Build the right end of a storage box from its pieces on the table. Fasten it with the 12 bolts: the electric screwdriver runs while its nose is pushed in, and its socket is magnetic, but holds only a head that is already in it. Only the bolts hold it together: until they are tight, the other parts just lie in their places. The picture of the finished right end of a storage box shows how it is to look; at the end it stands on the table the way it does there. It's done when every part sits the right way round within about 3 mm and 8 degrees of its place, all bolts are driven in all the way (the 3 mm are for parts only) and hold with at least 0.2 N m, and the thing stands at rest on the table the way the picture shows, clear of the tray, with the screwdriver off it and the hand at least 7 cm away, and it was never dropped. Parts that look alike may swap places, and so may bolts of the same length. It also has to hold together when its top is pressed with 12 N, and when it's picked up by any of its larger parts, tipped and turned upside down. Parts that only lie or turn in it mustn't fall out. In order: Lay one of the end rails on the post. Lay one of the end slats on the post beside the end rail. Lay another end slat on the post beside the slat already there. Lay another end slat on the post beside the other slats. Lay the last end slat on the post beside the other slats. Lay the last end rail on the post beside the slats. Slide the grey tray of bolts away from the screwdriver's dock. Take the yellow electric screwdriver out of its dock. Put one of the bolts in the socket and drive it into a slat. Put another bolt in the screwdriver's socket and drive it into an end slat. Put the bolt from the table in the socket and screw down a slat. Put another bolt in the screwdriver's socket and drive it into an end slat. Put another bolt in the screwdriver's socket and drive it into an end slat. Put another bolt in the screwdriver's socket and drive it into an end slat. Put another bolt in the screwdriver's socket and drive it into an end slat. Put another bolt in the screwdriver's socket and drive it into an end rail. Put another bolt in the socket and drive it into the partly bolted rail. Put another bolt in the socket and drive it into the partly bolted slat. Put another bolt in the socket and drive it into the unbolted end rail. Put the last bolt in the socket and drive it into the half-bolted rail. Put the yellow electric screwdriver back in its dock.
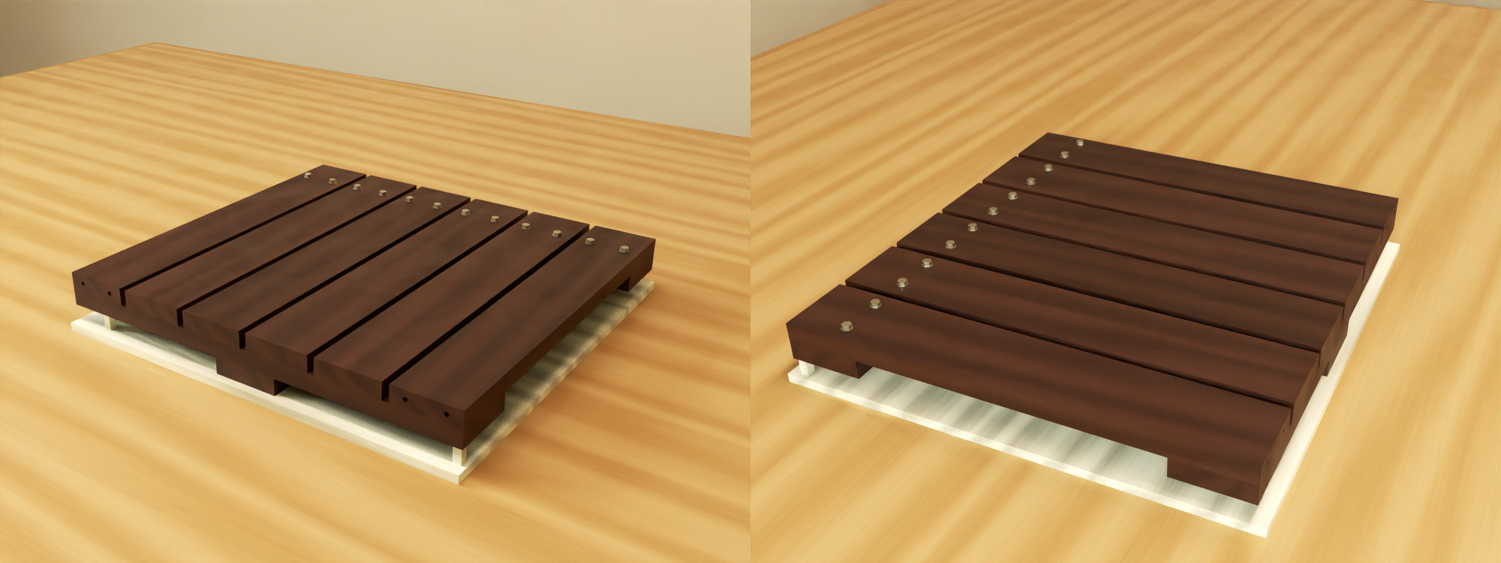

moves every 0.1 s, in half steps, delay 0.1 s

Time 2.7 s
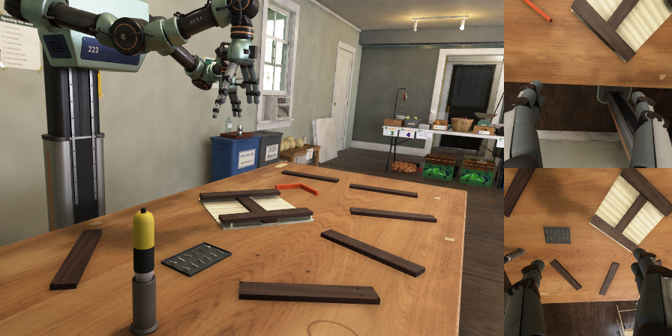C513 R491507493503600500550499587126t500425646i512574647m488574647e416469511 L473522609500600503446502416126t500575645i512426647m488426647e444489678

R496498499 L497498501
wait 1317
B500506500
B500518500
B500533500
B500545500
B500555500
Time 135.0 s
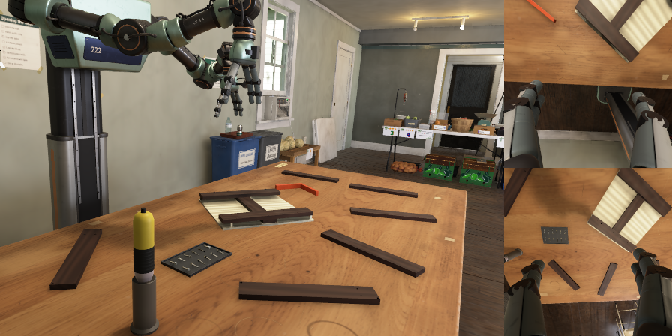C513 R493507497504600500550498587126t500425646i512574647m488574647e420469516 L475521613500600504446503416126t500575645i512426647m488426647e447488683

B500561500
B500563500
B500562500
B500557500
B500549500
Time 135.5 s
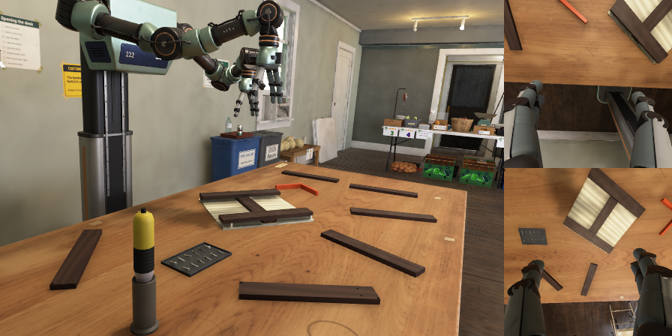C513 R511507526503600500549499587126t500425646i512574647m488574647e436469543 L493522642500600503446502416126t500575645i512426647m488426647e464488710

B500539501
B500526501
B500512500
hold
hold
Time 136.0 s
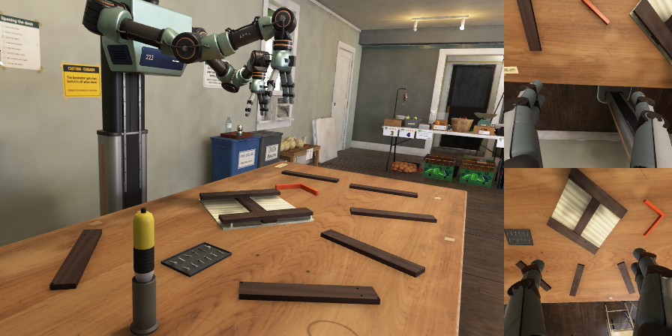C513 R521507542503600499549499587126t500425646i512574647m488574647e446470559 L503522658500600502446502416126t500575645i512426647m488426647e473490725

hold
hold
hold
hold
hold
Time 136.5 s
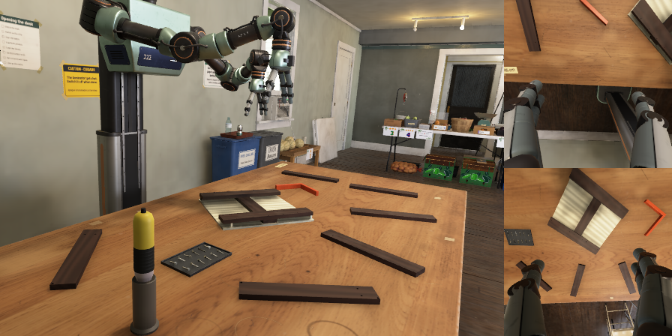C513 R520507541503600500549499587126t500425646i512574647m488574647e446469559 L502522657500600503446502416126t500575645i512426647m488426647e473488726

hold
hold
hold
hold
hold
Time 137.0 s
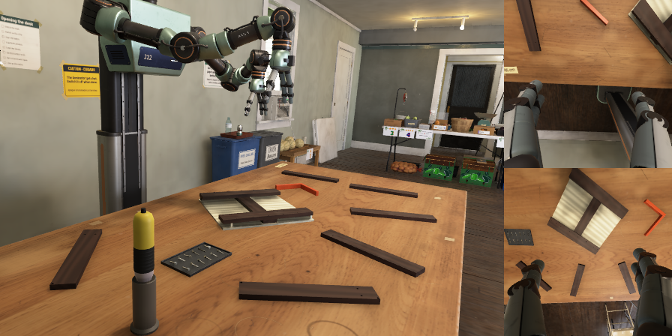C513 R520507541503600500549499587126t500425646i512574647m488574647e446469559 L502522657500600503446502416126t500575645i512426647m488426647e473489726

hold
hold
hold
hold
hold
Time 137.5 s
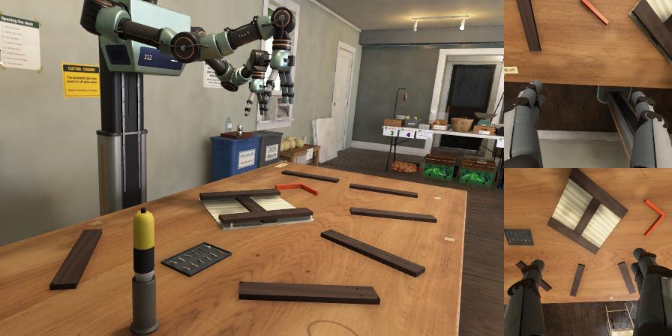C513 R520507541503600500549499587126t500425646i512574647m488574647e446469559 L503522657500600503446502416126t500575645i512426647m488426647e473489726

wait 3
R496500499 L497500501
R496508499 L497508501
R496520499e501518498 L496520499e501526498
R496532499e501534498 L496532499e503538499
R496542499e502544497 L497542501e506550499
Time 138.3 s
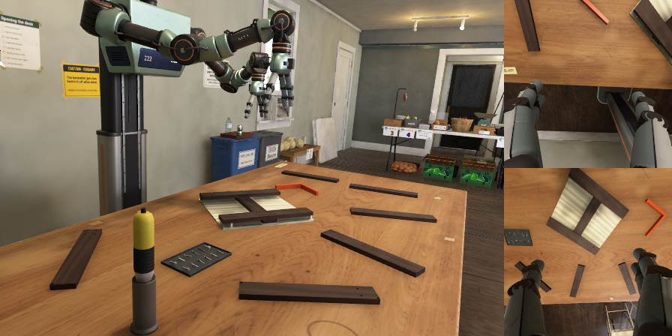C513 R520510541503600500549499587126t500425646i512574647m488574647e446471559 L502525657500600503446502416126t500575645i512426647m488426647e473491725

R497548501e501548498 L499548502e504556498
R496558499e501556498 L497556501e502564497
R496562499e501564498 L496562499e504572498
R496568499e502572497 L496568499e506578499
R496570499e505574496 L497570501e511580502
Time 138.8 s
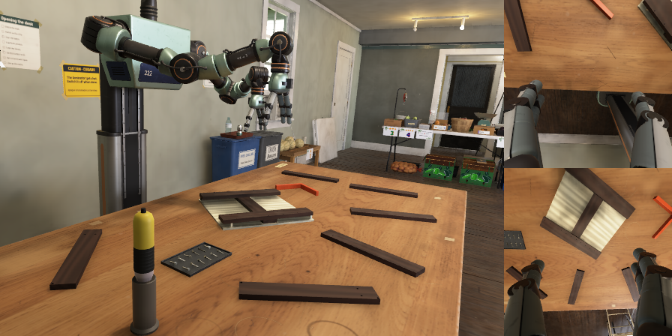C513 R520527541504600500549498587126t500425646i512574647m488574647e445489559 L503542657500600503446502416126t500575645i512426647m488426647e471508725

R497572501e506580494 L496574499e517584504
R498570499e509582494 L497570501e524586507
R498564499e511582491 L497564501e531582508
R498558499e514580490 L496560499e536580512
R498550499e515576488 L496552499e542574513
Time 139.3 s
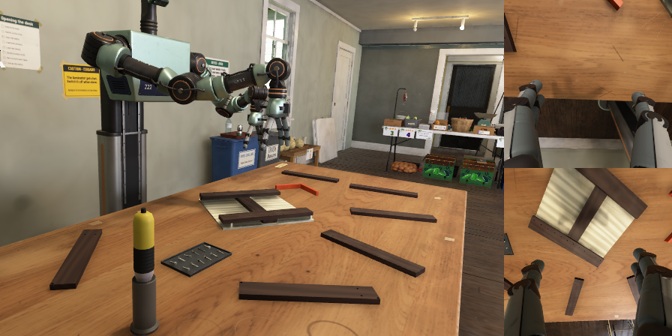C513 R520545541505600500549498587126t500425646i512574647m488574647e444502560 L503559657499600503446502416126t500575645i512426647m488426647e468522724

R500540500e515568488 L496542499e543568514
R500532500e517560489 L497532501e545558515
R500520500e515548488 L497522501e543546514
R497510501e514534490 L496512499e540534512
Re513520492 L496502499e534522511
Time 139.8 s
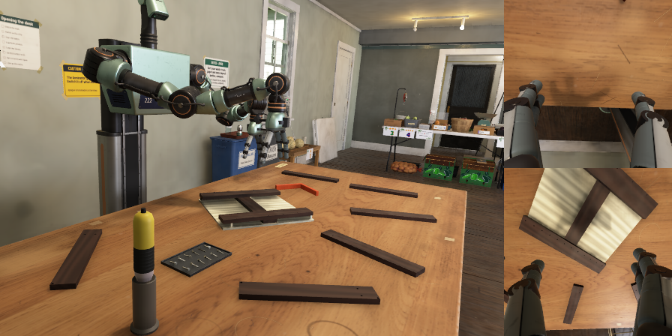C513 R520554541504600500549498587126t500425646i512574647m488574647e444514560 L502569657500600503446502416126t500575645i512426647m488426647e469534724

R498496499e510510492 Le524512507
R498496499
hold
hold
hold
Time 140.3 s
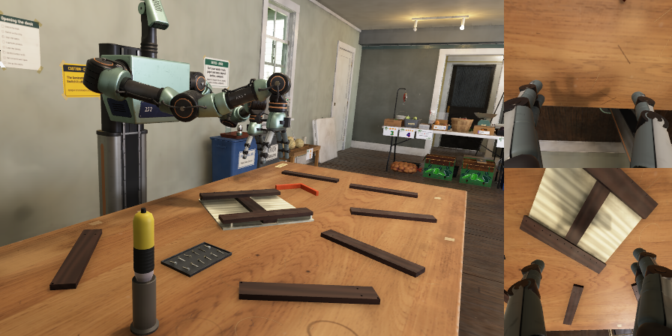C513 R520554541503600500549499587126t500425646i512574647m488574647e446516558 L502569657500600503446502416126t500575645i512426647m488426647e473536726

hold
hold
hold
L497498501
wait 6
L503498502
L517502507
L538506515t500492500i500508500m500508500
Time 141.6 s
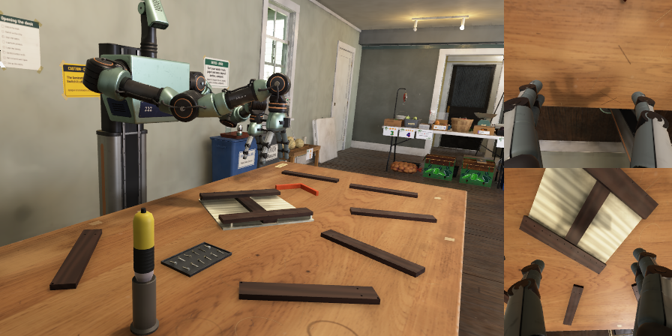C513 R520554541503600500549499587126t500425646i512574647m488574647e446516559 L503569657500600503446502416126t500575645i512426647m488426647e473536726

L557512526500498500500t500488500i500512500m500512500
L573514532t500489500i500512500m500512500
L587516536501498498500t500491500i500511500m500511500
L588514537501498498500t500493500i500511500m500511500
L587510536t500494500i500511500m500511500
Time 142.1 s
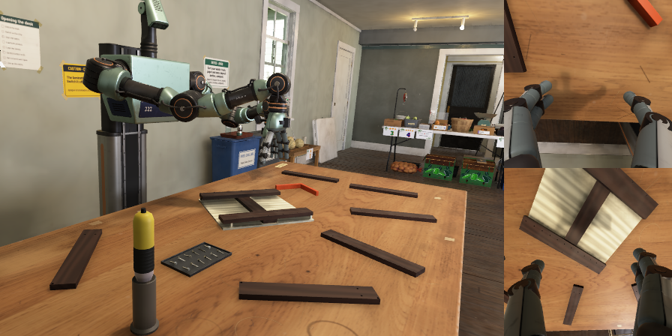C513 R520554541503600500549499587126t500425646i512574647m488574647e446517559 L525574666499600503447502415100t500560646i512443647m488443647e476537722

L585510535499498497500t500494500i500511500m500511500
L588514537499496497500t500494500i500510500m500510500
L588516537t500493500i500504500m500504500
L586516533501498498500t500492500i500504500m500504500
L586514533t500497500i500500499m500500499
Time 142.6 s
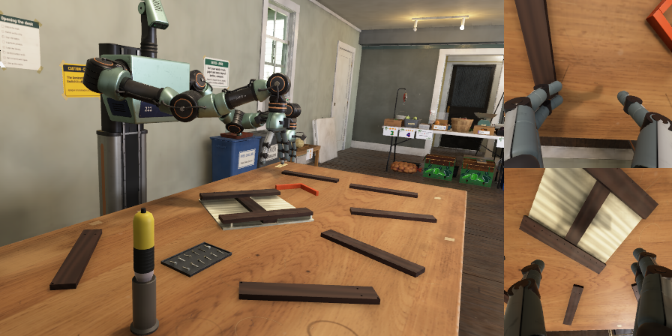C513 R520554541503600500549499587126t500425646i512574647m488574647e446517559 L548578675499600502449501414079t500551646i512454647m488454647e483542710

L590514534502498497500t500498500i500506500m500506500
L590512534502496497500t500489499i500512499m500512499
L586510533t500479497i500518498m500518498
L573508527t500480497i500514498m500514498
L552506520t500505500i500491501m500491501
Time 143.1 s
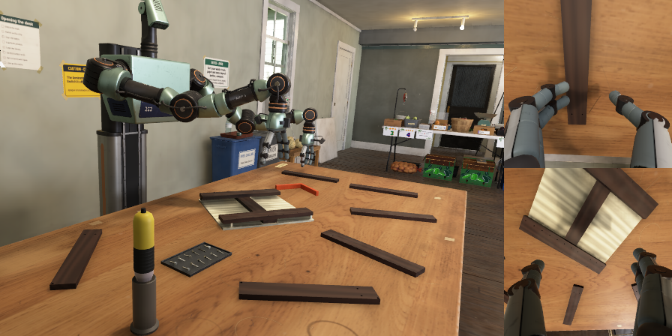C513 R520554541503600500549499587126t500425646i512574647m488574647e446517559 L570581683499600502451501413051t500536645i512468645m488468645e494539696

L529502510
L511498505
hold
hold
hold
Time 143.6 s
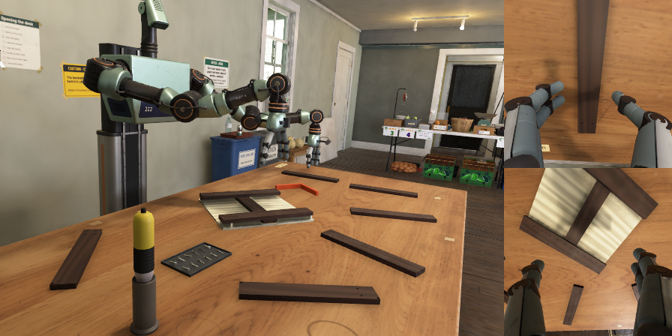C513 R520554541503600500549499587126t500425646i512574647m488574647e446517559 L576582685500600502451502413071t500545645i512456647m488456647e500533689

hold
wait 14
L497500498t500496500i500504500m500504500
L494510498502498501500i500502500m500502500
L492524497t500488499i500508499m500508499
L492542497503498499500t500480497i500515498m500515498
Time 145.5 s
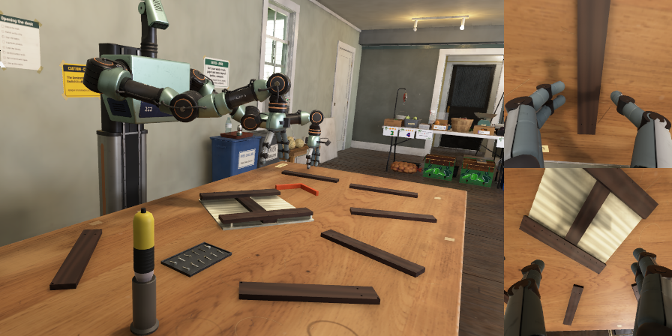C513 R520554541503600500549499587126t500425646i512574647m488574647e446517559 L576584685500600503452503413066t500542645i512458647m488458647e500534689

L491550499504500498500t500479496i500517497m500517497
L491544499t500507501i500497500m500497500
L491532499
L494518498i500489502m500489502
L497510498
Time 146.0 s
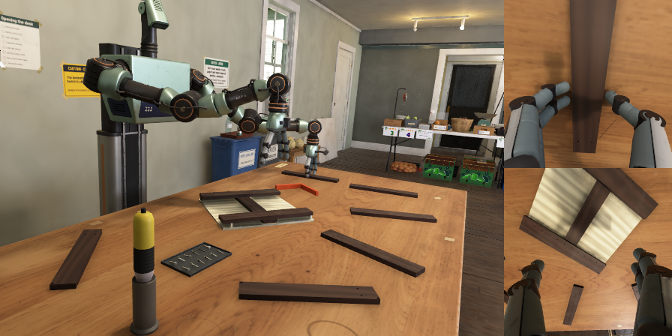C513 R520554541503600500549499587126t500425646i512574647m488574647e446517559 L574596685501600505452504412059t500539645i512462646m488462646e498537687

hold
L497502498
hold
Lt500496500i500504500m500504500
Lt500488500i500512500m500512500
hold
Lt500488500i500512500m500512500
